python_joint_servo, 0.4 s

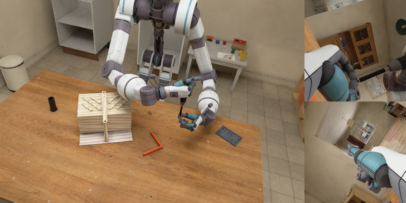R joints 67 -2 -49 76 126 -66 18, 547 344 445, -91 40 10, 41 91 8, 0, tips 85 117 98, 32 52 84, 7 45 70. L joints 10 27 9 98 137 -42 -3, 624 314 227, 24 -92 31, -96 -26 -3, 0, tips 24 -50 133, 28 -65 135, 9 -55 81. Torso joints 516. Base. Camera 1587 381 1150, -74 -17 -65, -29 95 8
right.servo_j([1.171, -0.032, -0.860, 1.321, 2.200, -1.155, 0.315])
right.gripper.move(0.000)
right.move_thumb(0.085, 0.117, 0.098)
right.move_index(0.032, 0.052, 0.084)
right.move_middle(0.007, 0.045, 0.070)
left.servo_j([0.172, 0.472, 0.152, 1.716, 2.391, -0.725, -0.046])
left.gripper.move(0.000)
left.move_thumb(0.024, -0.050, 0.133)
left.move_index(0.028, -0.065, 0.135)
left.move_middle(0.009, -0.055, 0.081)
torso.move(0.516)
base.move(0.000, 0.000, 0.000)

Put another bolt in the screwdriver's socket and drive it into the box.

right.servo_j([1.174, -0.029, -0.854, 1.312, 2.202, -1.168, 0.308])
right.move_thumb(0.084, 0.117, 0.099)
right.move_index(0.032, 0.053, 0.080)
right.move_middle(0.007, 0.049, 0.068)
left.servo_j([0.171, 0.472, 0.152, 1.715, 2.391, -0.726, -0.047])
left.move_thumb(0.025, -0.054, 0.131)
left.move_index(0.029, -0.063, 0.134)
left.move_middle(0.009, -0.056, 0.082)
